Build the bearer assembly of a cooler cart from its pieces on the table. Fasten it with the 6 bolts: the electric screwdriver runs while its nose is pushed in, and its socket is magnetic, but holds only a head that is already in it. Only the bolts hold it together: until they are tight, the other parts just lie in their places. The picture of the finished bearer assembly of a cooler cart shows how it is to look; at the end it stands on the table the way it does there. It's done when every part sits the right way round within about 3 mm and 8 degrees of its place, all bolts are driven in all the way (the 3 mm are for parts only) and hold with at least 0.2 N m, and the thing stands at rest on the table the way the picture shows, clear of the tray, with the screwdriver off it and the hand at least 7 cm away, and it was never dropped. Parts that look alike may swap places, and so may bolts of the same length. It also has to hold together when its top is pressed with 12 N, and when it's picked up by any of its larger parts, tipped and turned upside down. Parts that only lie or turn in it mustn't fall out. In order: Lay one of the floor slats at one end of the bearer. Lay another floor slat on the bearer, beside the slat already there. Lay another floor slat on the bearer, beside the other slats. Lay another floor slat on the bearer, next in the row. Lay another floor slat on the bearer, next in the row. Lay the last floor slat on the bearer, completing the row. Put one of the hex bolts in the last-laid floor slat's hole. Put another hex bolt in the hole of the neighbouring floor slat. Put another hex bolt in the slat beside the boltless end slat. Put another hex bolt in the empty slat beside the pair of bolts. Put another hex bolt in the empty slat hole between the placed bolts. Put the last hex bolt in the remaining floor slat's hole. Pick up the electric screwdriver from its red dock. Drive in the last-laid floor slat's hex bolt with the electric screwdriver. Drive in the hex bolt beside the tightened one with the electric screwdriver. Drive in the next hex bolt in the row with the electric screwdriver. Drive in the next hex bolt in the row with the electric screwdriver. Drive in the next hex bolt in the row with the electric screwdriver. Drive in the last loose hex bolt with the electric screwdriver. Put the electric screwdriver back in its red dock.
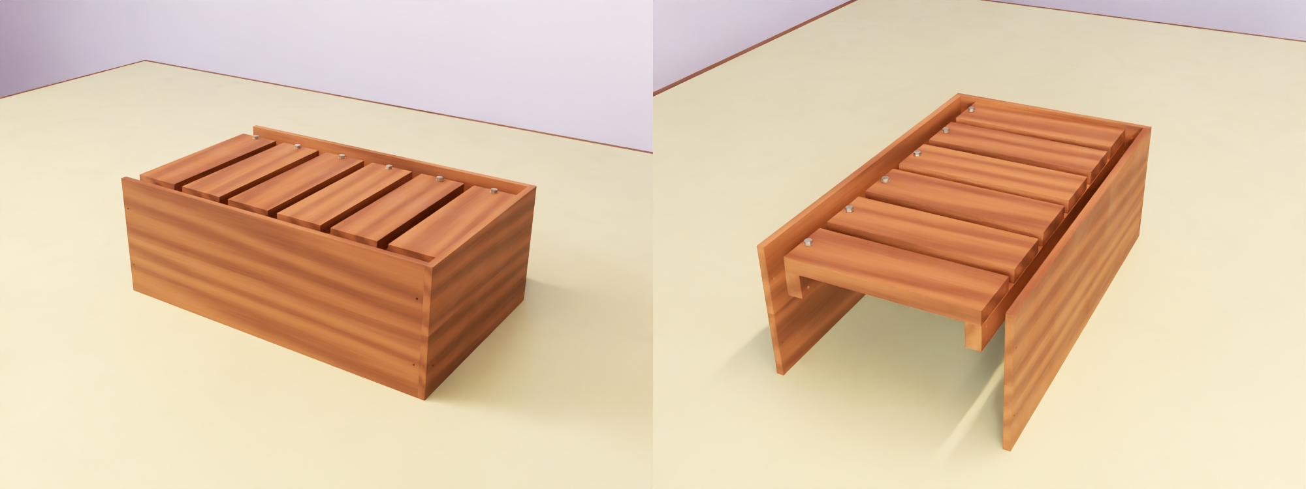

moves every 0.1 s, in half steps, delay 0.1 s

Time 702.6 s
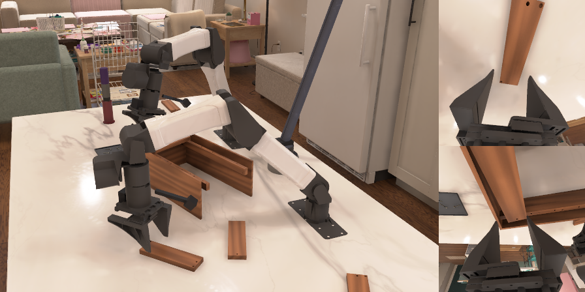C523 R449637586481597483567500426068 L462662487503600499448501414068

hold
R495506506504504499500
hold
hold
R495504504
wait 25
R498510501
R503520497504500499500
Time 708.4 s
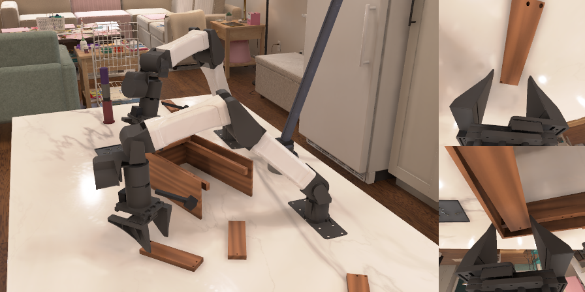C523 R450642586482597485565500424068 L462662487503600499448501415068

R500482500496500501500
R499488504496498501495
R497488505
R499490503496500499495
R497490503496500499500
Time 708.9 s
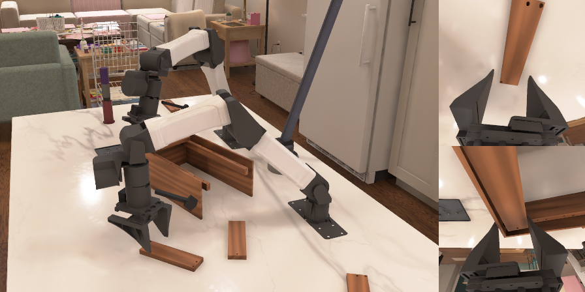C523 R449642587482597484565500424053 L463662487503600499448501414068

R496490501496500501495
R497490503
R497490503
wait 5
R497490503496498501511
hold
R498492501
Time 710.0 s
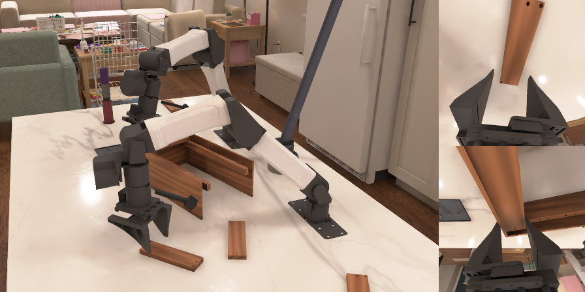C523 R448642587482597484565499424049 L463662487503600499448501415068

R498492501499500503500
hold
hold
hold
hold
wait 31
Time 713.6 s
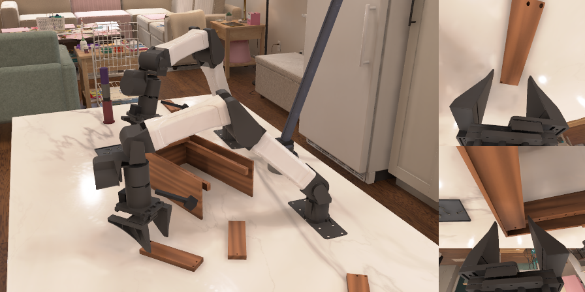C523 R448642587482597484565499424060 L463662487503600499448501415068

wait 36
R498490501 L498514501
R500488500 L499520503499500498500
R498484501498500501500 L499528504501498497496
R496482501500500500500 L499536504
R497476499499502498500 L499540504
R497470499498506494500 L501538502
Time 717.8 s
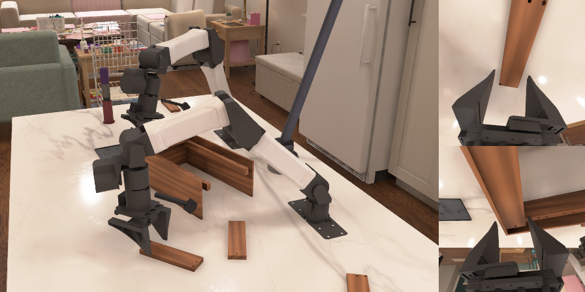C523 R448639587482597484565499424060 L462666487503600499449501414064

R500468500493514490504 L503530501499500498472
R505470503481526481500 L501522504
R506474506473540473500
R507470508464552465500
R506464506460558460500 L503518501501500497491
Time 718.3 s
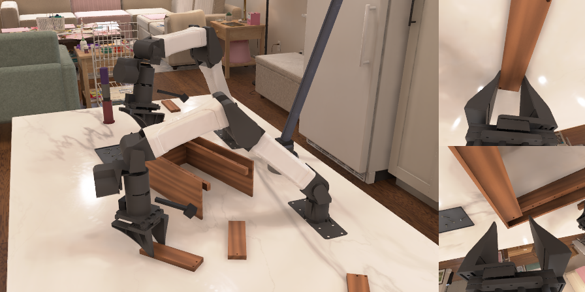C523 R449633587494596472542477412064 L462667487503600499449501414042

R504460505460558460500
R501458504460554460500 L501516504
R499454509461554455505
R494448514459556450503
R489442520456556447500
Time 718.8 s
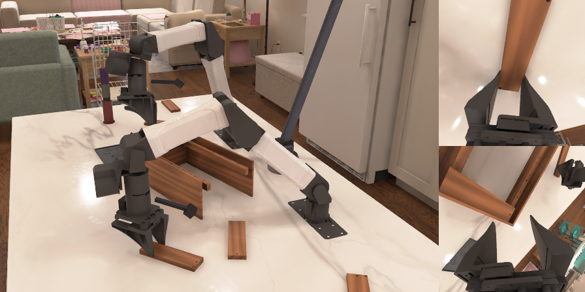C523 R448625589508582443483445419067 L462667487503600499449501414042

R489436524456556445500
R487430531455552443500
R485426538455546443503
R486434542459538450500
R491446538469528459500
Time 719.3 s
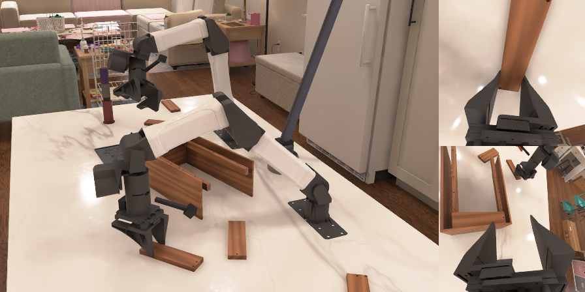C523 R444610597511551415428445458070 L462667487503600499449501414042

R496462528480518475500
R499476517486510488500
R502486508492504494500
hold
hold
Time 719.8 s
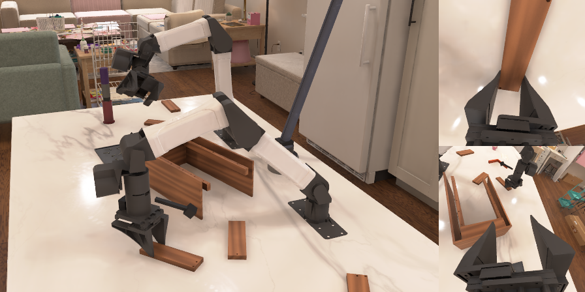C523 R443606600510541409418452469070 L462667487503600499449501414042

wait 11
L501514502
L501504502
L498490501500500500500
L495468504501500502500
L488448508502500508500
L470436518503500518500
L454432533504502528500
L440434556509506537500
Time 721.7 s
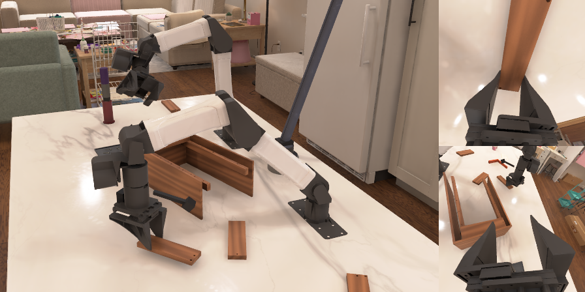C523 R443606600510541409418452469070 L459661489498600500449499414042

L431442574514508544500
L427448581515510548500
L432452584516512545500
L433448590520514544500
L434442598522516545500
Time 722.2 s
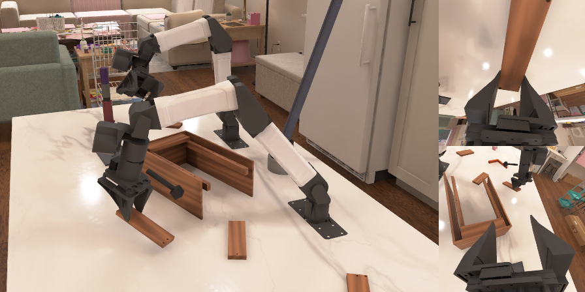C523 R443606600510541409418452469070 L443651506466593513443491418042

L442432604522518545500
L450422608522522545500
L456414610522524545500
L465410609522524545500
L478412611524526545500
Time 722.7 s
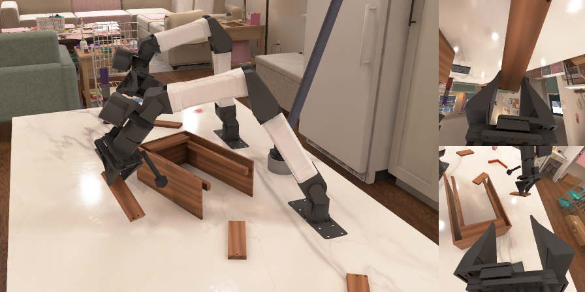C523 R443606600510541409418452469070 L430638530441572536434483427042

L491412612524530543500
L503414612524532543500
L512412614524532543500
L526412611523534541500
L535412606523536539500
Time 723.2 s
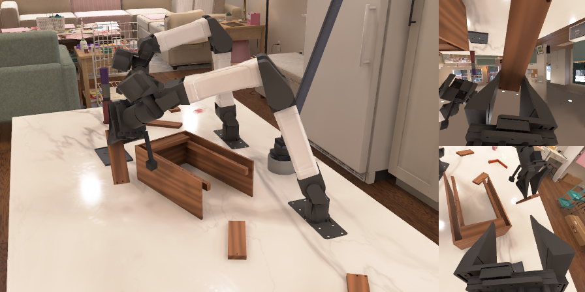C523 R443606600510541409418452469070 L428622556435543563425473440042

L547418597520534538500
L554422586518532536500
L565424582518534536500
L573424582518536536500
L579430578514536533500
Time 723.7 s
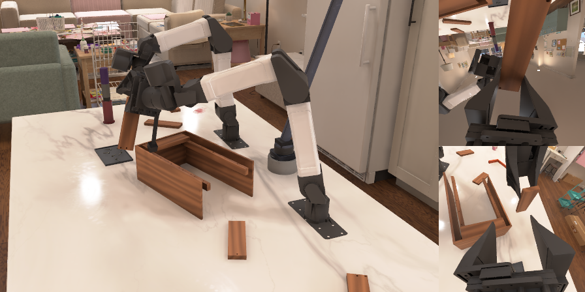C523 R443606600510541409418452469070 L440607578447515584420459457042

L572438572513532529500
L545460559511522522500
L519480549507512515500
L504484534
L497486524502502506500
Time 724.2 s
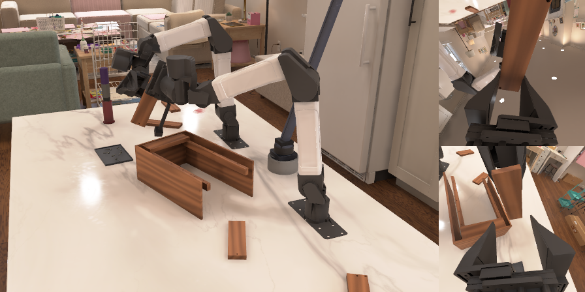C523 R443606600510541409418452469070 L450599592462501592421448468042

hold
hold
hold
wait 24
R505494494
R511496480500498500500
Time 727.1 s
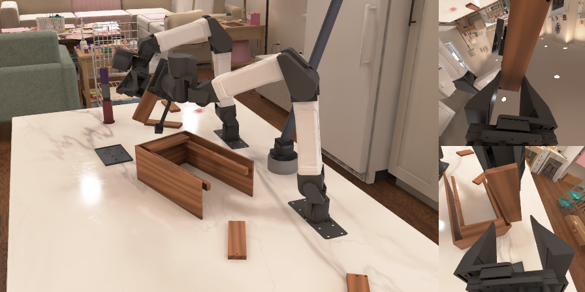C523 R444606600510541409418452469070 L450599594463501593421448469042

R515498468503498501496
R522498456504498501500
R521498458503500501495
R516496470
R509498482501500502474
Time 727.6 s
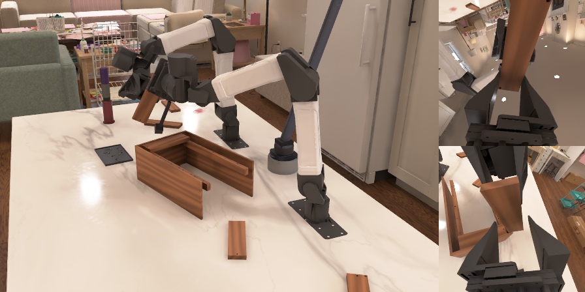C523 R447606591511542410418453467062 L450599594463501593421448469042

hold
L495490504501500504500
hold
R503498497501500502492
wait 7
L495490504501500504520
hold
L497492503
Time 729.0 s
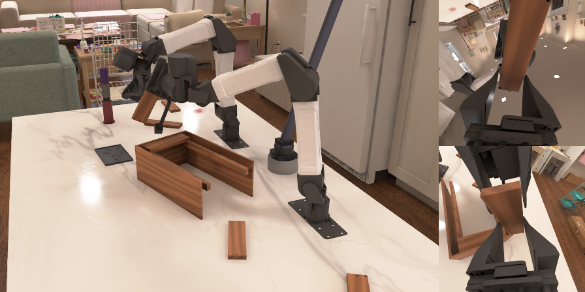C523 R447606591511542410418453467042 L450598593462501593421448468062

hold
L497492503
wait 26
L498492501
L502490493
R504496499 L509488487
L515486472502500506500
R505496496 L521488458
R506496494502498506500 L520494444500498500500
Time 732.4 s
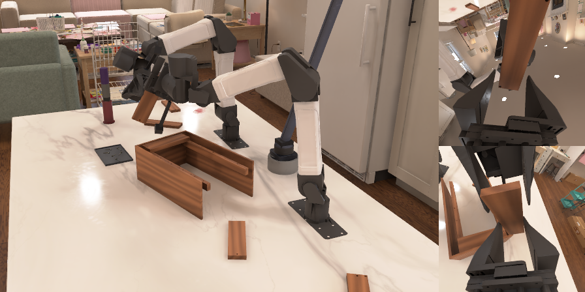C523 R447606591511543410418453467042 L451598590462500592421447468062

R508496491506494513500 L519504433500496494500
R514506483511490522500 L503514422500488487500
R519516473518484530500 L486524412499478484500
R531532465526474544500 L464534402499470477500
R541542462534466556500 L453542395500466473500
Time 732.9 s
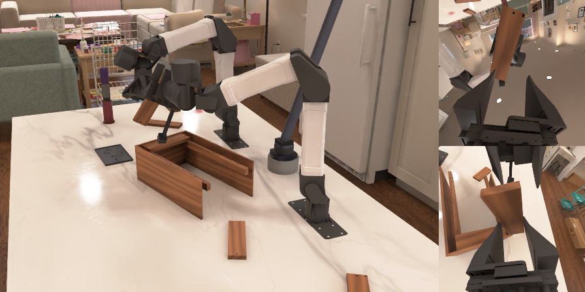C523 R450609587511553416429445456042 L450601572452504588422453459062

R546550465538460563500 L453546389501464470500
R544556474539454565500 L456546384501462470500
R539556484539452565500 L463544388501462470500
R533552492538450563500 L471542394502464472500
R528542496538448563500 L479542391502464474500
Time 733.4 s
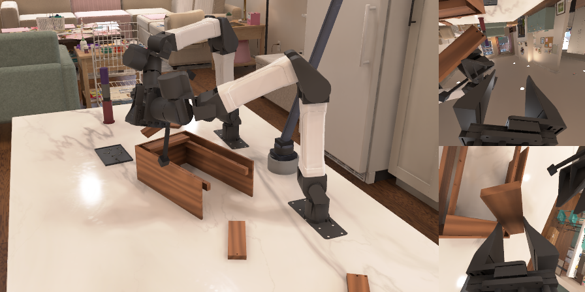C523 R461622582501580440485441421042 L441611546431517570429470437062

R523536499538446562500 L487546383502462472504
R518534505539446559500 L493548376504460472500
R516538510540446557500 L502548376504460472500
R511532507535452552500 L512548377504460472497
R505528503528458544500 L519548377505460469500
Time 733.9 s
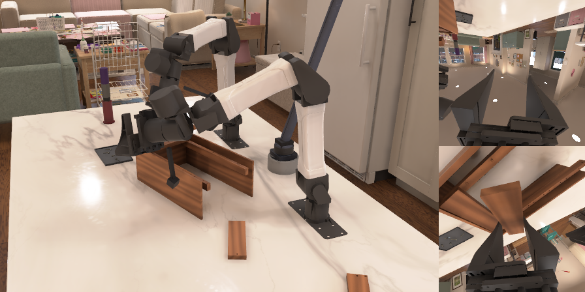C523 R466631583478590463546476414042 L440622518418532547447485417064

R503532503521468533500 L527548379508460470500
R501530504516478526500 L534548381508460470500
R501526504509486516500 L544546384508460470500
R500518500503492510500 L549546387508460470500
R499512498 L558546390508460470504
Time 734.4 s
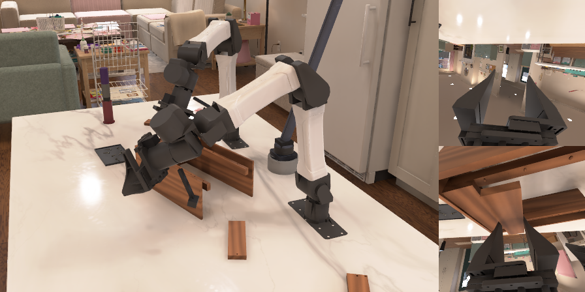C523 R467638584465589470565500424042 L449633490416550522474499403063

R499504498 L566544394508460470500
L575542397510460470500
L579540404512460471500
L587540410512460471500
L592538417512460471500
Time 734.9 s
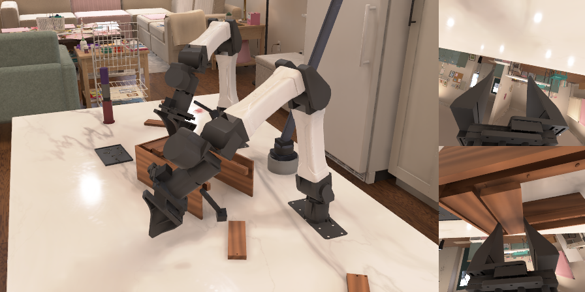C523 R467640584465589470566500425042 L466642466426568500507508401067

R497496499 L600538423514458471500
L606536430514458471503
R499496498 L611532439516460470500
L615530446516462470500
L617528453516460470500
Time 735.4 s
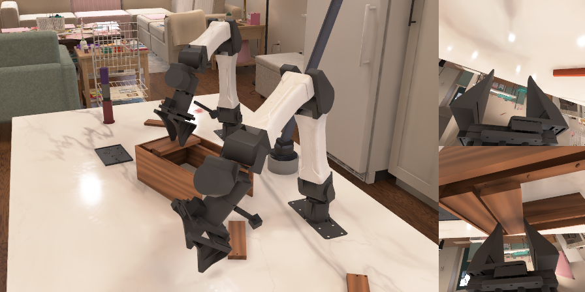C523 R467640584465589470566500425042 L491650450446583488541513410067

L622526462518460471503
L625522470520460471496
L629518477520460471500
L621514486521464473500
L614510496520466475500
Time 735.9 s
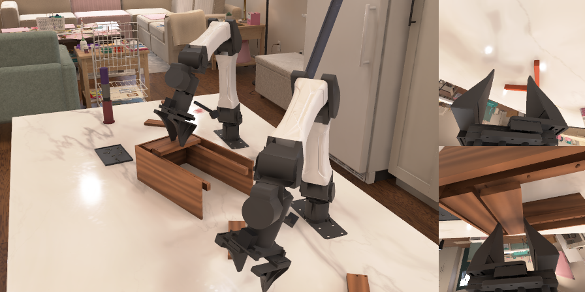C523 R467640584465589470566500425042 L521655443471595488570512430066

L616506504521466475500
L623504512523464474500
L628500521527462473500
L626496530530462474504
L620492536530464476500
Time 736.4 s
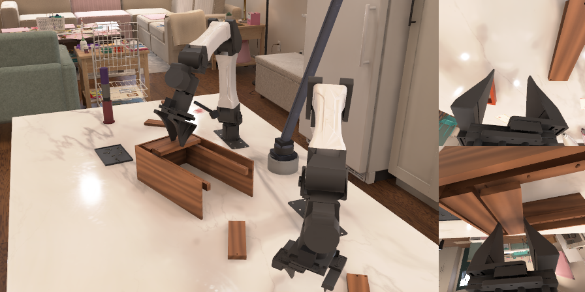C523 R467640584465589470566500425042 L550656446493600502589507455066

L609492540528466477500
L588504542526474482500
L564518539523480487500
L539532526514488491500
L521538514508492493503
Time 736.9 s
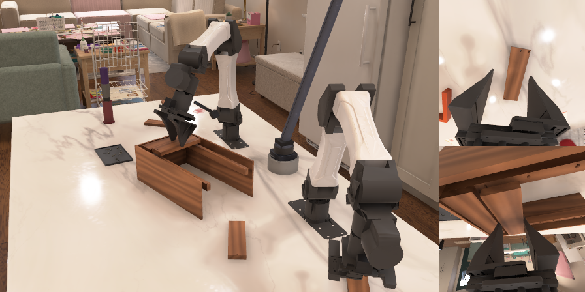C523 R467640584465589470566500425042 L571657455504598520597501476070

L511534507
L505526503503498497494
hold
hold
hold
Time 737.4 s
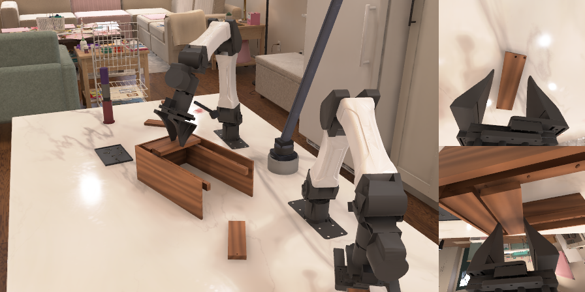C523 R467640584465589470566500425042 L572661456505597522597500478067

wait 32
R497496499495500504500
R496498499494502502500
R497500499494502502500
R497500499
R498504501496500501500
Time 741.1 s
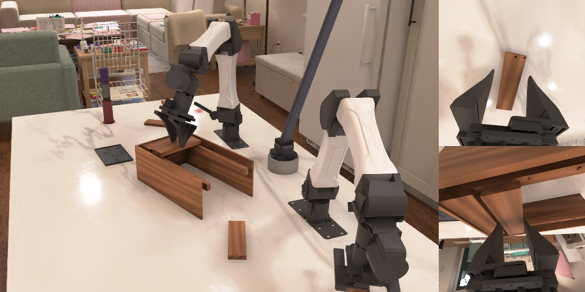C523 R467641584465589470565500424042 L572661456505597522597500478067

R499506504497500499500
R497508511502502499500
R494508521504502501500
R493506523507500502500
R495508525
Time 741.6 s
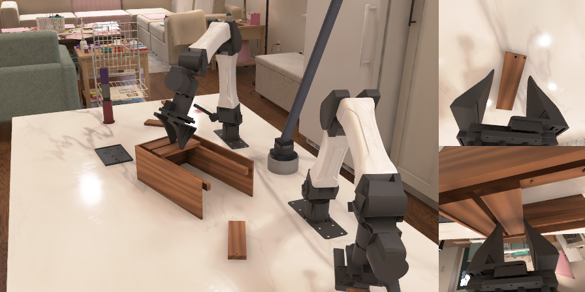C523 R466642584465589470565500424042 L572661456505597522597500478067

R501512523508500500500
R508520520510498497500
R512522519511498495500
R512522519
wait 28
R507516515507500496514
R503504503502500499503
R499498503501500502500
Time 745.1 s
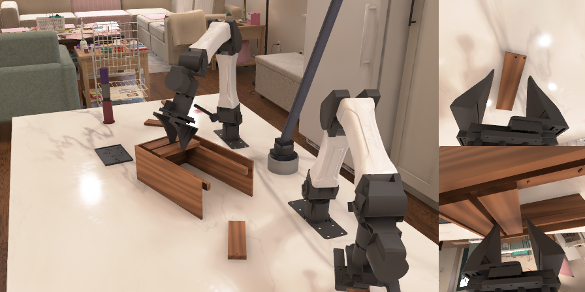C523 R467642584465588469565499424045 L572661456505597522597500478067

hold
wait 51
R500498500 L504510501
R500494500 L507516502
R499488498498498501500 L507522502502502499497
R499480498 L507532502504502499507
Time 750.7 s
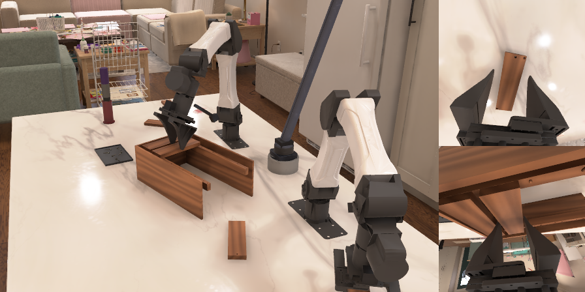C523 R467642584465588469565500424045 L572662456505597522597500477066

R497474499498500501500 L507536502504500499506
R497468499 L507532502
R499464496496502499500 L507524502501500497474
R500466487492506494500
R500468473486512488504
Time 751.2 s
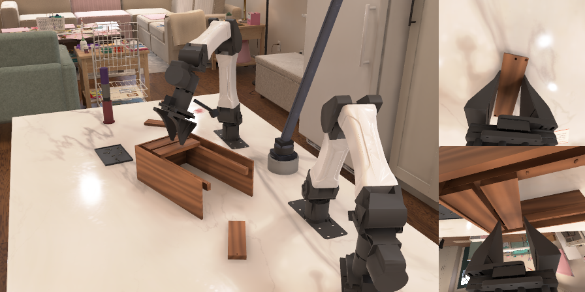C523 R467637583465588468564498423045 L573666455505597522597500477043

R496472445471520480500
R494480420455526470505 L503514503502500499491
R494490408445532458500
R496492405442536449504
R493484408442534442500
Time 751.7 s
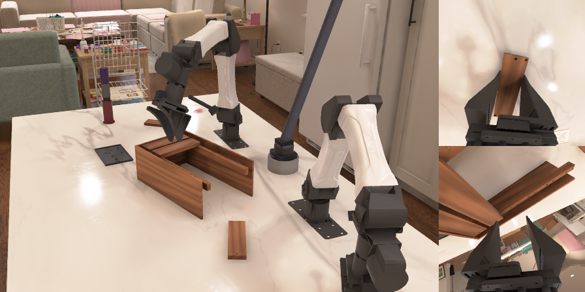C523 R466631565478579442539453421058 L573666455505597522597500477042

R489474416443528438505
R485460425442524434500
R484452440445518431503
R483450459452510433500
R482450476458504438504
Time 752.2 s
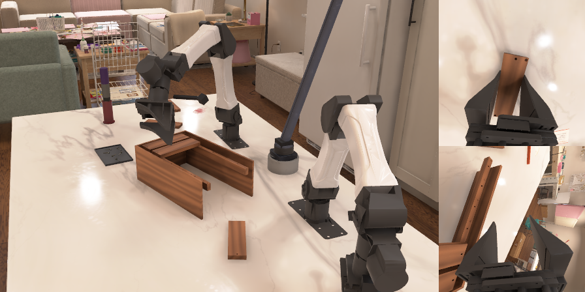C523 R463618548501549413489413451066 L573666455505597522597500477042

R482454491465498442500
R485460500471494448500
R489476505482492462500
R492492507490494476500
hold
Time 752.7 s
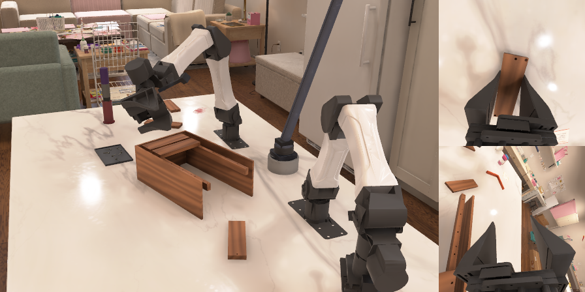C523 R461606547517525405459414470070 L573666455505597522597500477042

R497512503500498494500
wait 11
L504504501499500498500
L503486497497500499500
L500470492496502499500
L493454492494504502500
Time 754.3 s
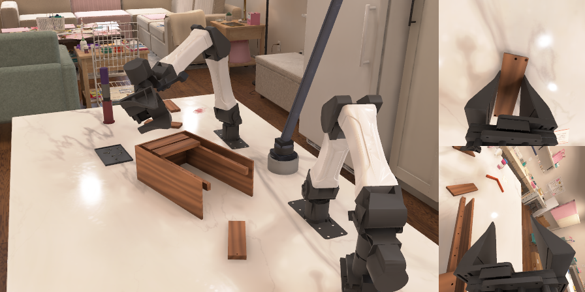C523 R461606548518524405458414470070 L572666456505597523597500477042

L480446483487508506500
L462448472480516510500
L437462467474528518500
L411482471472540525500
L391494473470548530500
